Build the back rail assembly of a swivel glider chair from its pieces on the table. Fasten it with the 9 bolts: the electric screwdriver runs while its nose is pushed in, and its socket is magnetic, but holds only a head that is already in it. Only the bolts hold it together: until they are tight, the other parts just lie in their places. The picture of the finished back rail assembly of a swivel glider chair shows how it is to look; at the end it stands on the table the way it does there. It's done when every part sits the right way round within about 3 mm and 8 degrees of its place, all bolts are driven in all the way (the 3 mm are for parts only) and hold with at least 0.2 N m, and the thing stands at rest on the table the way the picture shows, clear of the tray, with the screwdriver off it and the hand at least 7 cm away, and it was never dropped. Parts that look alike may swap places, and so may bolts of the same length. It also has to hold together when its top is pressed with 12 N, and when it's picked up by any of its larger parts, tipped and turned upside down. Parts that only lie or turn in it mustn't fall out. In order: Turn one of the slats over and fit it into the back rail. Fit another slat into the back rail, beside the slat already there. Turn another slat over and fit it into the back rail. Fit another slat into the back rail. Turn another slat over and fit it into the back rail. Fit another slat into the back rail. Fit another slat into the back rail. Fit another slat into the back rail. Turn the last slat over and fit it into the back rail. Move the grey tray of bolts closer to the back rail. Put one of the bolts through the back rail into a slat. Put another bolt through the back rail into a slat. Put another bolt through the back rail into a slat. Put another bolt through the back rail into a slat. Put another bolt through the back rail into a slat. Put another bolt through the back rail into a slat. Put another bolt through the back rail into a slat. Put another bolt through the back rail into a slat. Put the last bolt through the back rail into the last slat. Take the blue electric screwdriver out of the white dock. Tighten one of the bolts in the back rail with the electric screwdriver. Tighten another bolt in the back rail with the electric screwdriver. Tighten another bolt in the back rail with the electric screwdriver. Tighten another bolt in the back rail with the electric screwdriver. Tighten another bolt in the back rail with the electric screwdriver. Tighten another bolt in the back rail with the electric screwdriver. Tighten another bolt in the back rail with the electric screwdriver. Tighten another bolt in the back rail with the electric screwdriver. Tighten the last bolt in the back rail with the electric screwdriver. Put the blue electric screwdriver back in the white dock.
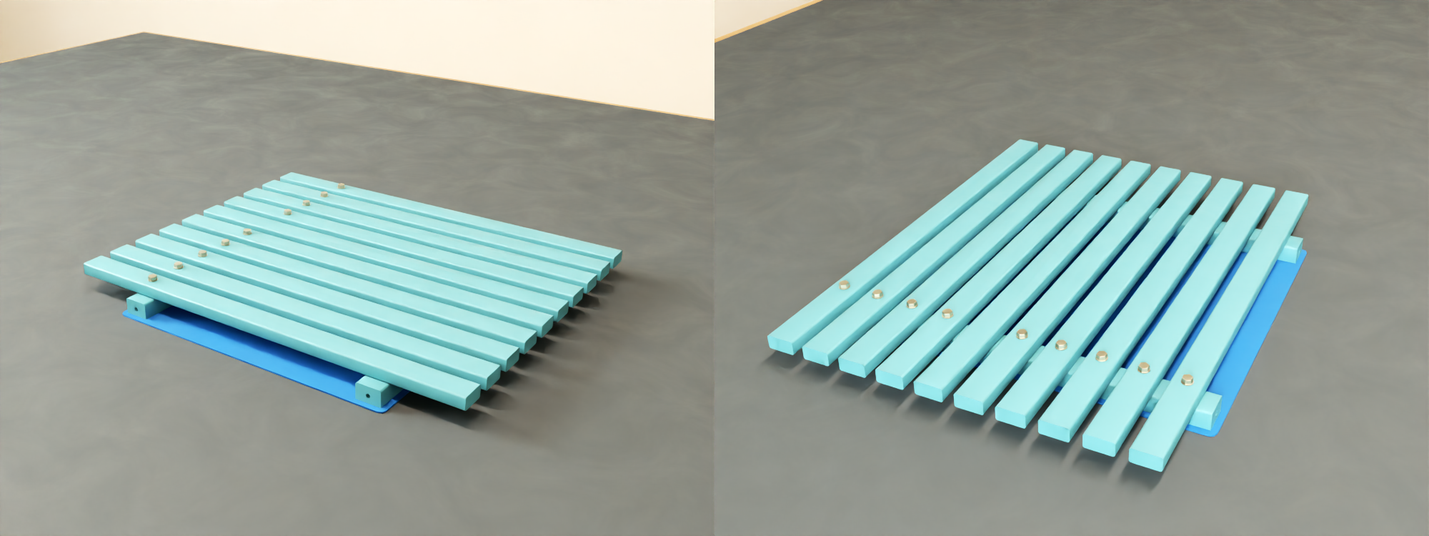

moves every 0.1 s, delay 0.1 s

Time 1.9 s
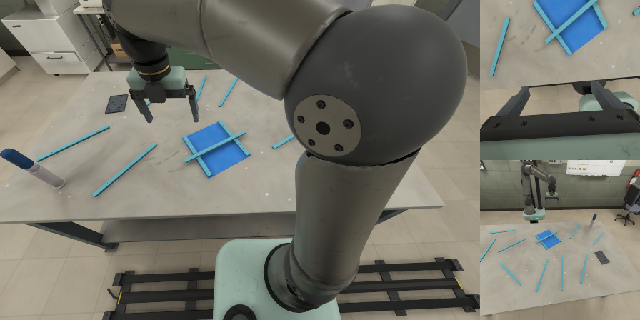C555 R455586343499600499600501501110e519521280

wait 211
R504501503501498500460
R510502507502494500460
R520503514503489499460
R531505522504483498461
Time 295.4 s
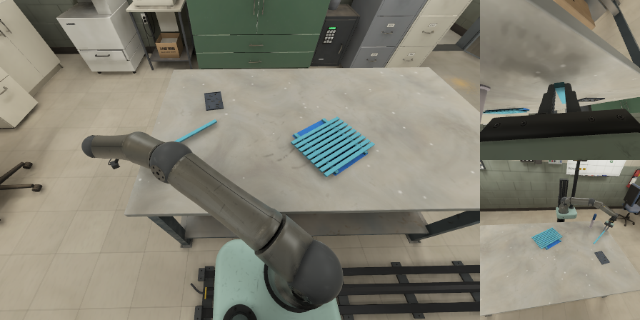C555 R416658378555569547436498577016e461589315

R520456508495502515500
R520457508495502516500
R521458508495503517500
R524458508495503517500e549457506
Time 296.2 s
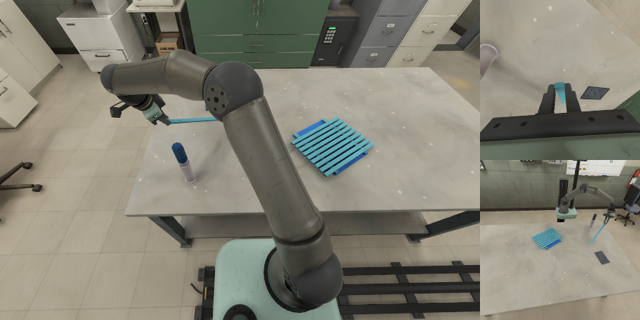C555 R434622384516593532447480583016e499547319

R528461509492503519500
R530461510491503520500
R532463512490504521500
R534464515490504522500
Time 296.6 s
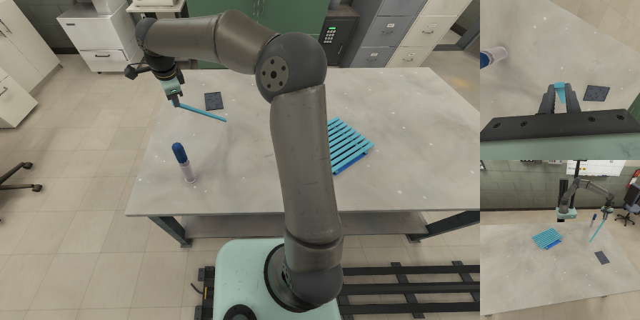C555 R446605388489597521458476588016e520537317

R536468514489504522500
R538472513487504523500
R540479514486503524500
R542486515486503524500
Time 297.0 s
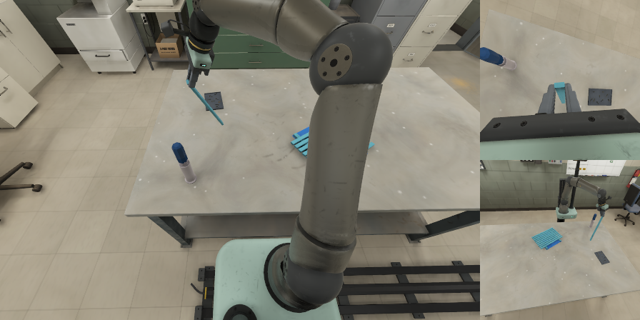C555 R462590393457590507471479594016e539535316

R541495515485503523500
R540504515485502522500
R538514514487502519500
R536522511489501516500
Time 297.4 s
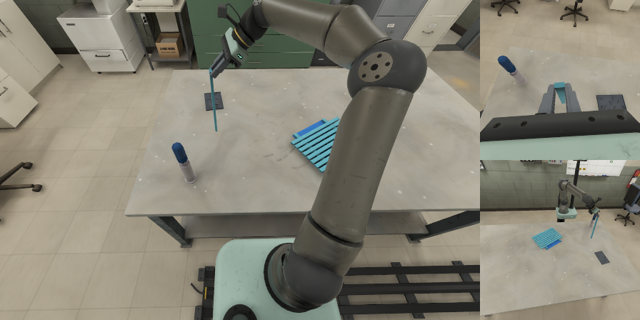C555 R479587399429570492481492598016e559544322

R532522509493501511500
R530517508496501506500
R528512505498500502500
R529512505
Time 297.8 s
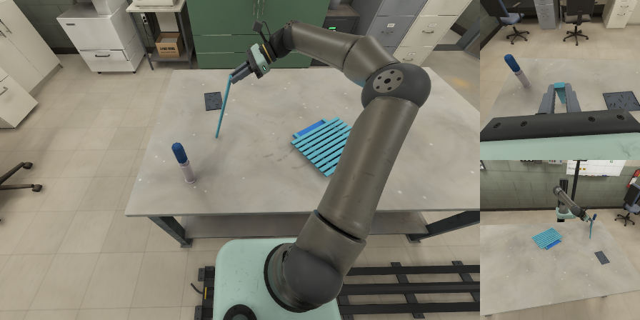C555 R494595403417554486484500599016e572554327

R532513506
R536514506
R539518507500500498500
R540521507501500496500
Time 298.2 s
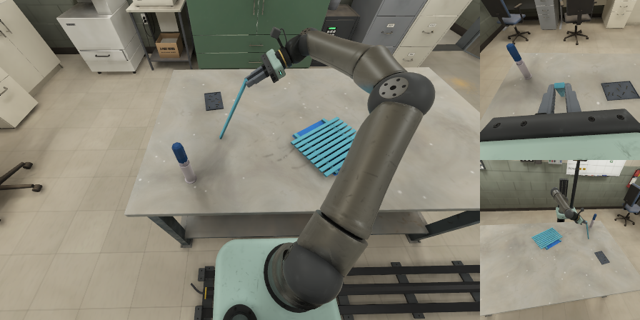C555 R508601406417553486483500599016e578559327

R541526508501500492500
R540528508502500487500
R537530507503500483500
R535531506503500480500
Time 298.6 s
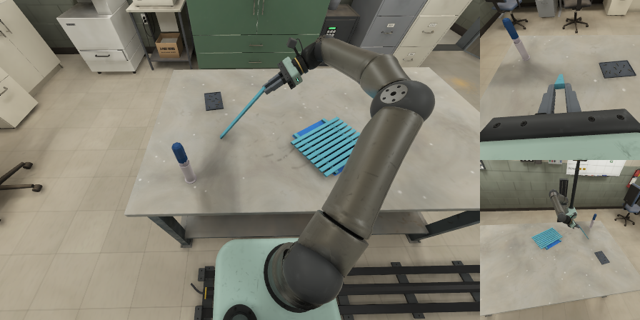C555 R526611409423562487484500599016e581563328

R534534506503500479500
R532536506504500479500
R529537505504500479500e494497502
R526538505504500478500
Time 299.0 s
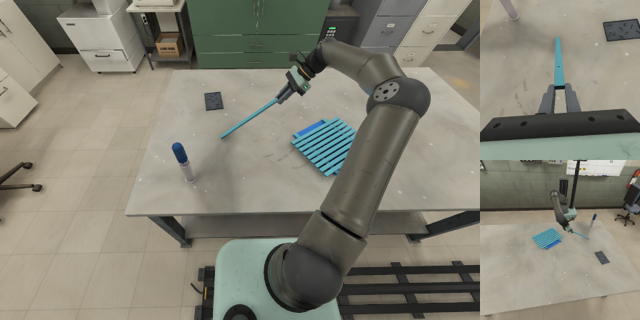C555 R541626412444583490484500599016e578561329

R523541506504500478500
R520542506504499479500
R518543505504500480500
R515543503504500480500
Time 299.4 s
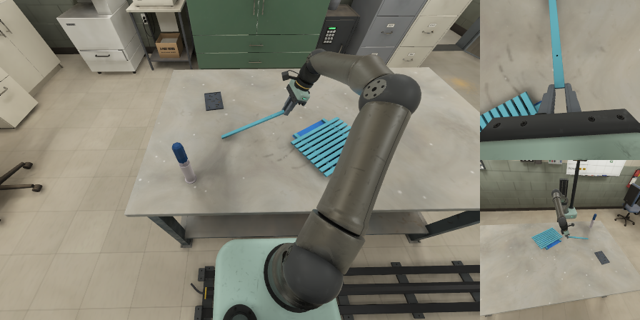C555 R552644414473596495483500599016e574561331

R510541501503500482500
R507537501502500486500
R504529500502500492500
R502521500501500496500
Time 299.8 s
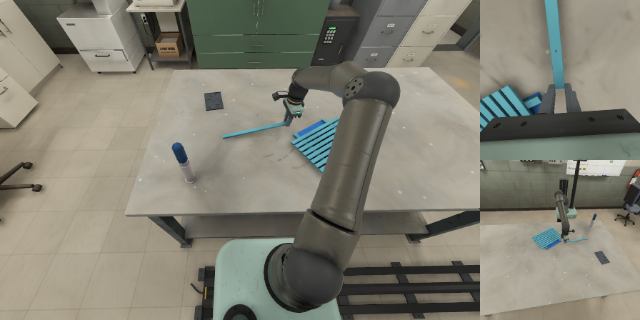C555 R557661415498600499484501599016e567562335

R501512500
R501506501
hold
hold
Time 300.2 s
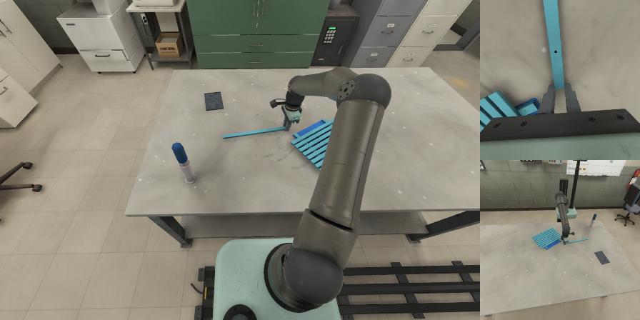C555 R558668415501600500483500599016e566565337

hold
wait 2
R500500500500500500518
hold
hold
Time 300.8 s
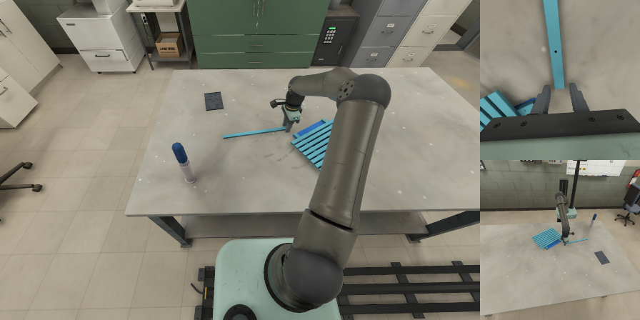C555 R558668415501600500483500599034e566565337

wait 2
R497499499
R493498498
R482497497
R470496495
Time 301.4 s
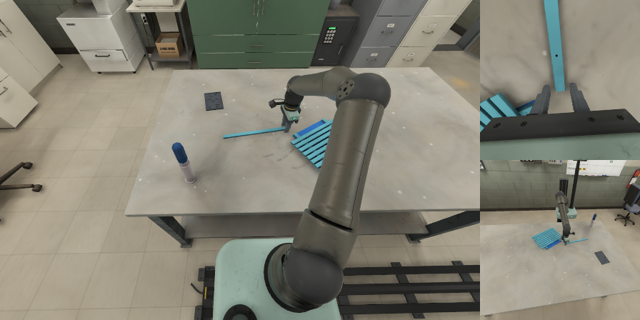C555 R556667415501600500484500599034e566564337

R460497493
R456499491
R456501491
R458501492
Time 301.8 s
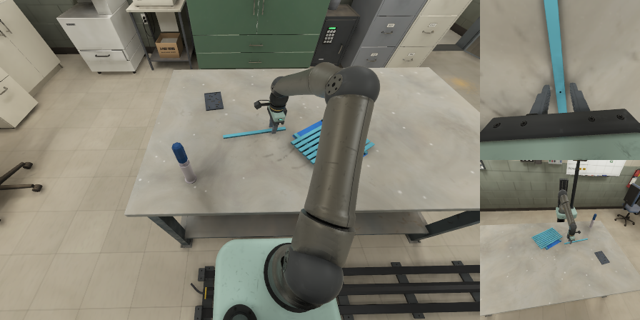C555 R538666411501600500483500599034e558560337

R467503495
R480504497
R491504498
R496503499
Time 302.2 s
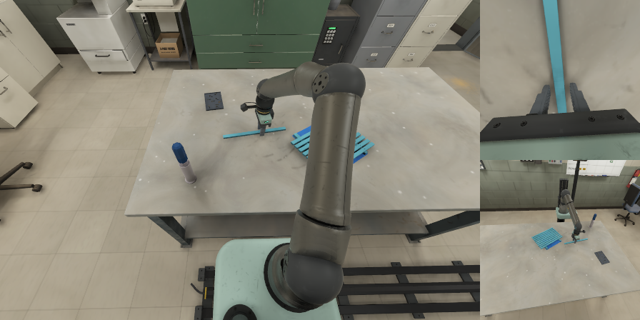C555 R526668409501600500484500599034e551559338

R499502500
hold
hold
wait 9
R500501500500500500466
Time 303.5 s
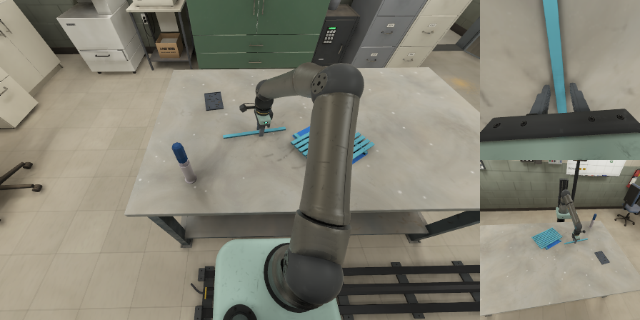C555 R525668409501600500484500599034e550560339

hold
hold
hold
hold
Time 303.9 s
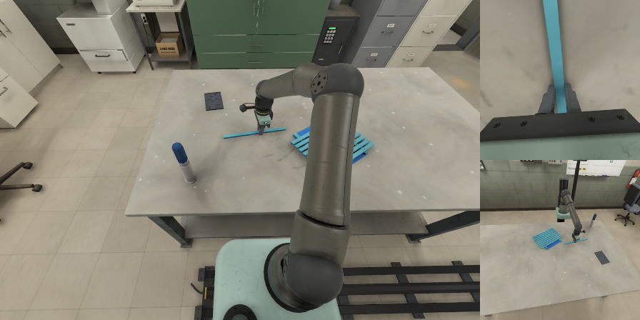C555 R525668409501600500484501599016e550560339

hold
R500500501
R500497501
R500493501
R504485501500499500500
R510478502500498500500
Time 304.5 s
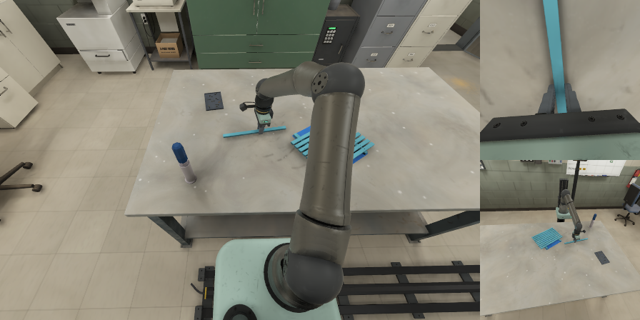C555 R526666409501600500483501599016e550559338

R522476504500496500500
R534480505500493500500
R542485507500491500500
R546489508500491500500
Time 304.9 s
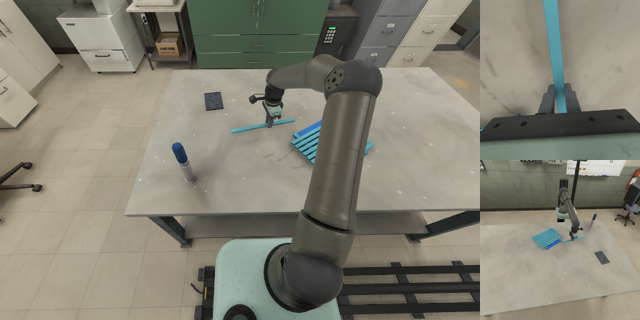C555 R537657411501600500475500597016e555556335

R547493508500490500500
R547494508500490500500
R547496507500491500500
R549499507500491500500e526513498
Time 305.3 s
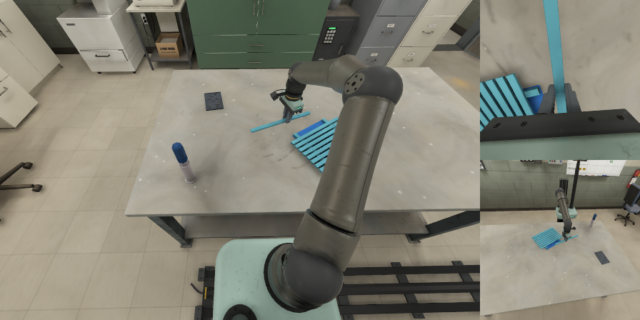C555 R558654415501600500461500592016e565558333

R550502507500490500500
R549505507500490500500
R546508507500491500500
R543510507500491500500
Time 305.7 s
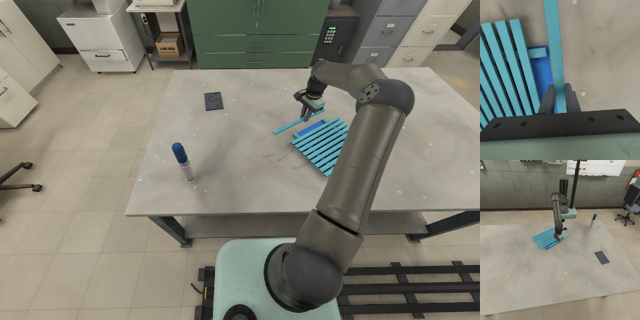C555 R580655418501600500448500585016e576565333

R534509505500493500500
R523506503501495499500
R512503501
hold
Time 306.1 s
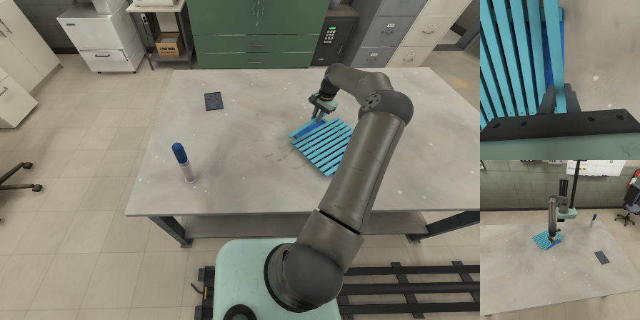C555 R593658420501600501440500580016e582572334

R500500501500500500500
hold
hold
hold
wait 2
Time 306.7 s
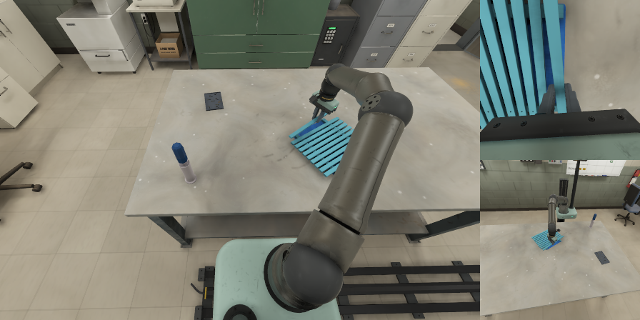C555 R594658420501600501440500580016e582573334

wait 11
R500502500
R500507500501500498500
R500511500502500497500
R500510501
R501509501
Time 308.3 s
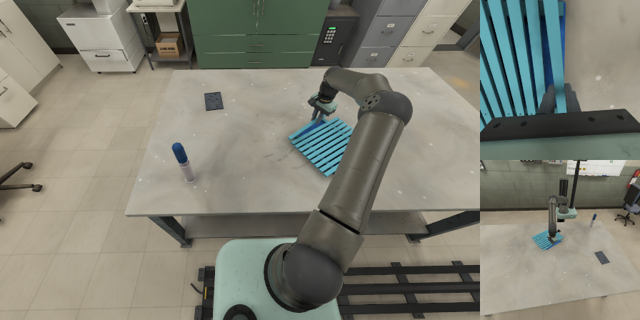C555 R593661420504600502440501580016e582573334

R501506499
R500503498
R499502498
R499502499
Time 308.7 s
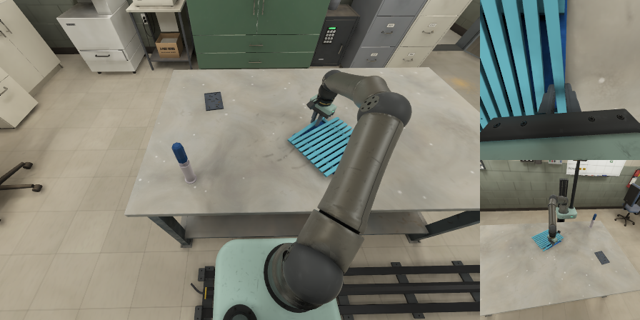C555 R594664420504600502440500580016e582574334

R499503500
R499504500
R499504500
R499504500
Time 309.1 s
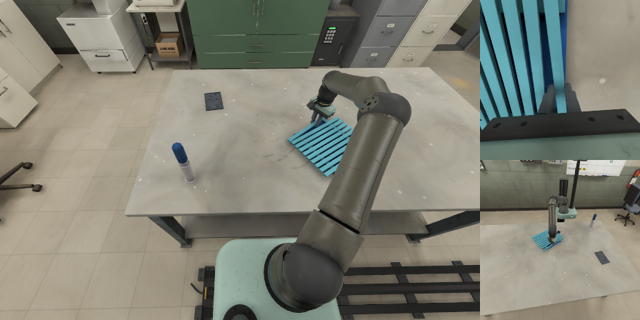C555 R594665420503600502440500580016e582574335

hold
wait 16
R499501500
R499500500500500500515
R499499500500500500514
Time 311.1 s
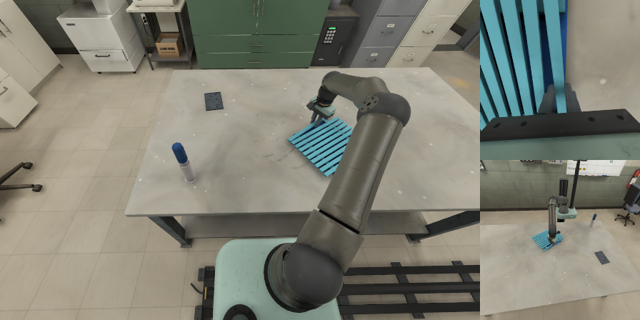C555 R594665420504600502440501580016e582574335

hold
hold
hold
R500499500498501498500
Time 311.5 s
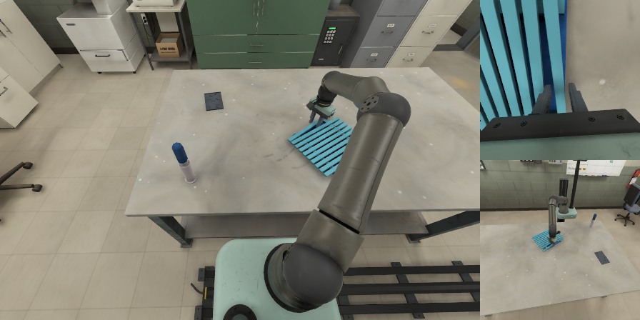C555 R593665420504600502440501580030e582574335

R500498500494502496500
R500498500489504494500
R501498500486506492500
R501497499486505492500
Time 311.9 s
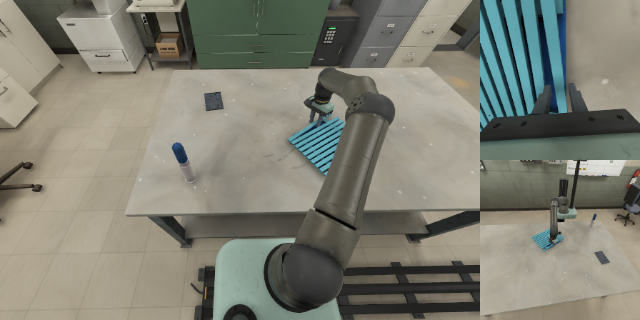C555 R594664419510599490444514582030e578577339

R501497497489504494500
R503498495493503496500
R504500495
R504501495
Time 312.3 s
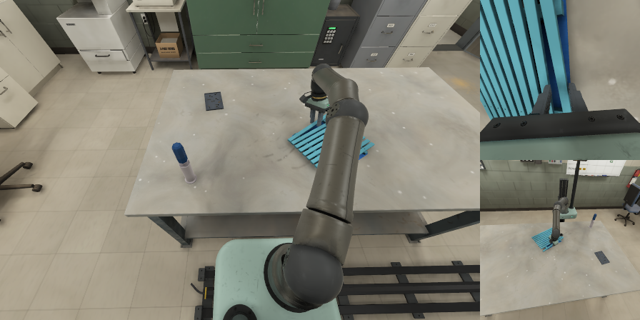C555 R594663418517596476450529582030e571587346

R504501494
R502500496
R502499497
R501500499
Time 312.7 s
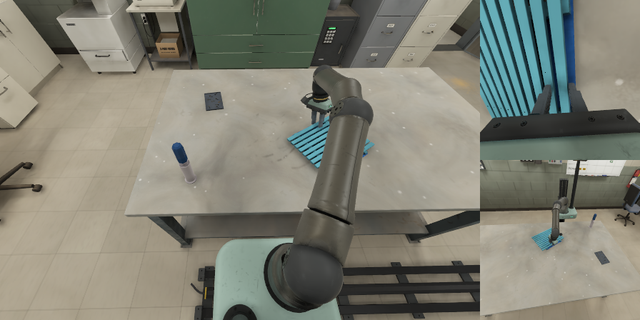C555 R596663416517596476450529581030e572585344

hold
hold
R499500501
R499500502
hold
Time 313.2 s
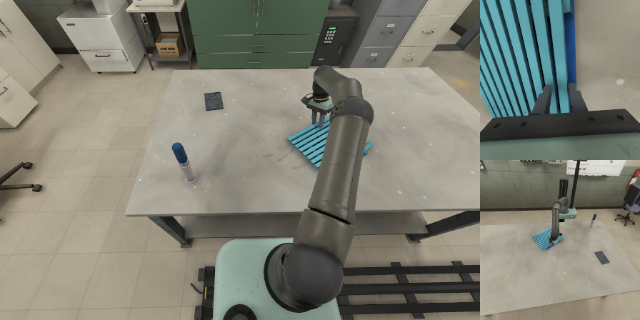C555 R596663416517596476450530581030e572584344

hold
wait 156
R500496500
R499491500500500500540
R493484503501498501540
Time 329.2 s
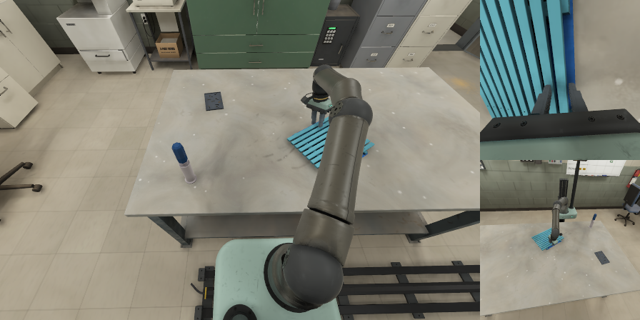C555 R596662416517596476450530581030e572585344

R485479506503496502540
R474479511506493503540
R463484516508490504500
R456488518509489505500
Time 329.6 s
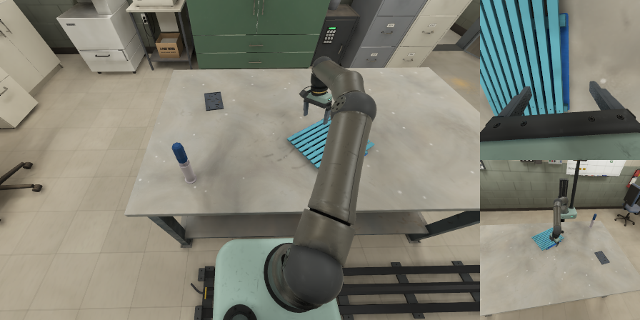C555 R589654419515597481444524580110e570578343

R455490518509488505500
R455491518510488504500
R454492519510488503500e492489497
R454493518511487503500
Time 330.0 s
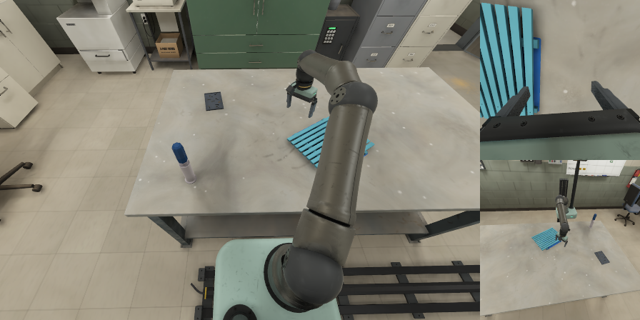C555 R570650427511599497430510571110e565571341

R454496518511487503500
R453496518511488502500
R453495520511488502500
R454496520511488501500
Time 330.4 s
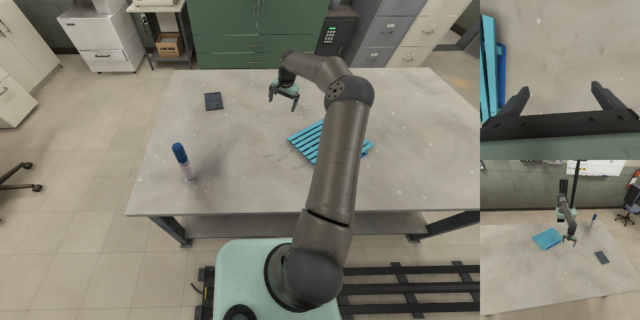C555 R549648436507599515417497556110e560567341

R454498520511488500500
R452498519511488500500
R453498518511488500500
R453500517512488499500
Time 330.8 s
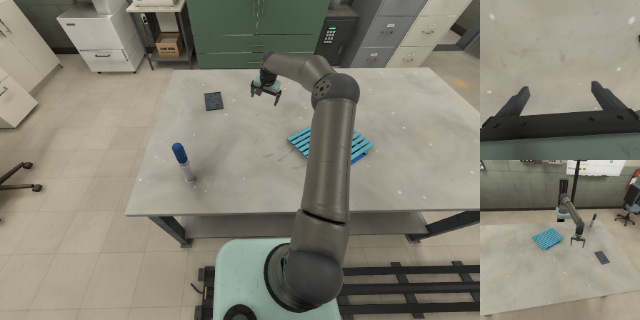C555 R529646445502595532409489539110e553567343

R452501518512489498500
R453500519512489498500
R455500521512489498500
R456502521512489497500
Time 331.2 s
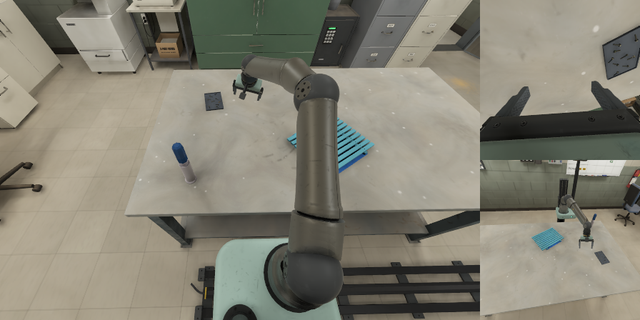C555 R508646453497588548403486520110e543569345

R455505521513490496500
R455506520513490496500
R456506519513490496500
R456508518513491495500
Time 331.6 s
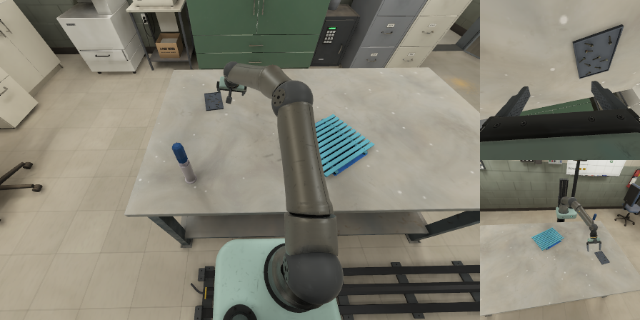C555 R488647463493578562401489502110e530576349

R454510517513491495500
R461514515511493496500
R473516513508495497500
R485515509505497498500
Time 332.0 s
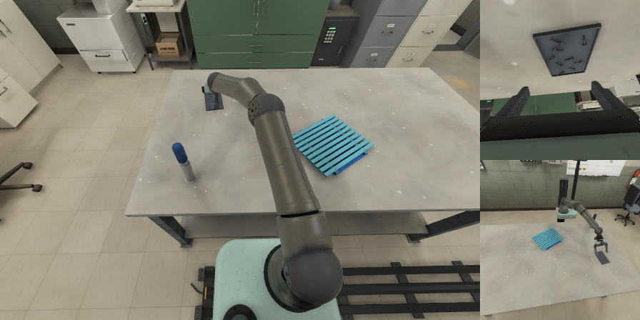C555 R469652470489567574401497487110e516587350

R494512504
R499506501501500500500
R500503500
hold
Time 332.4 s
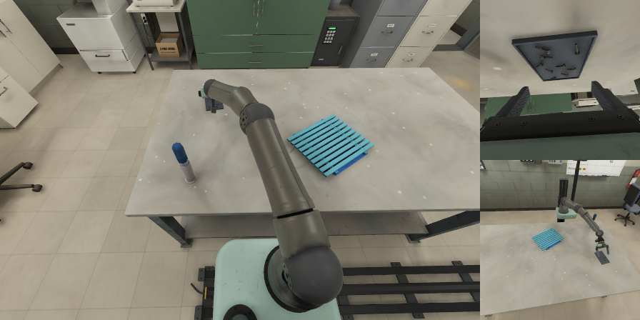C555 R465657473488563576401500485110e512593351

hold
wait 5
R500501500
R500504500
R500509500
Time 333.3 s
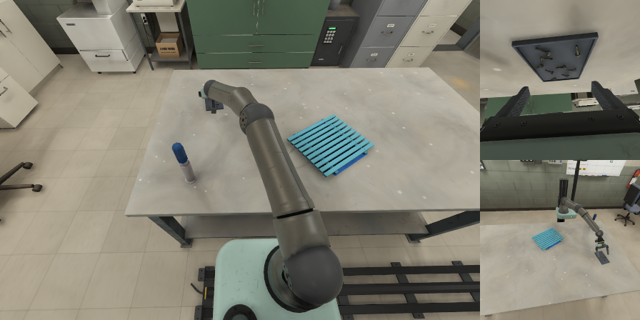C555 R465658473488563576401500485110e512593351

R500514500
R499516500
R499514500
R500510500
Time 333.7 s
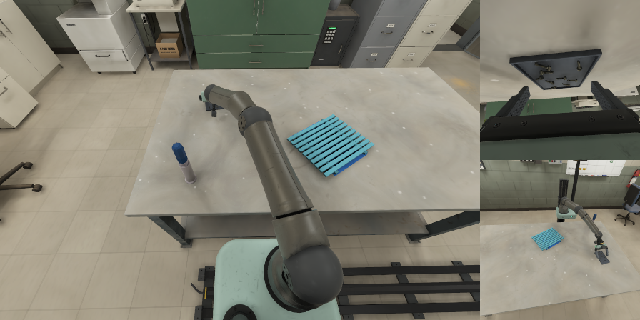C555 R465663473488563576401500485110e511597351

R501506500
hold
R500502500
hold
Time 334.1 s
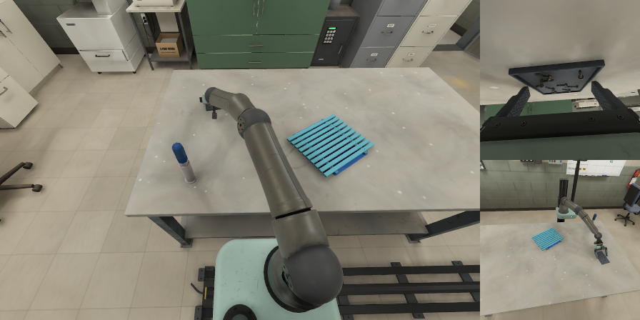C555 R465666473488563577401500485110e510598351

hold
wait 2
R500500500500499500460
R500500500500499500460
R500500500500500500460
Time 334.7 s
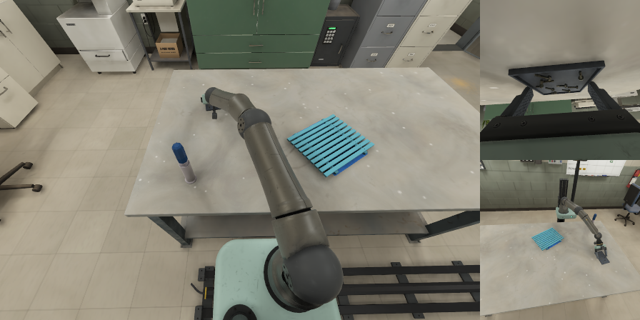C555 R465666473488563576401500484095e510599351

R501500500500500500490
R501500500500500500490
R501500500500500500490
hold
R500498500
R501496500
R502492498
R506489494e507481498
R511487487
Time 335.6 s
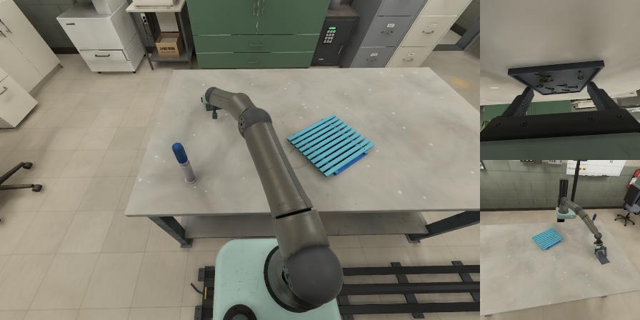C555 R465666472488564576401500484096e511597351

R516488480
R521491474501500500500
R523494472e487458480
R523496474e491468483
